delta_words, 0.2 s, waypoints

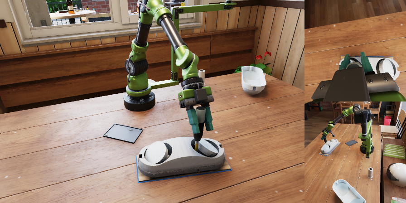R 136 385 514, 16 78 -60, -95 -4 -30, 35. Camera 556, -2 49 87, 100 5 0

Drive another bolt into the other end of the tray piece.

R down 6 tipaway 1 close 35
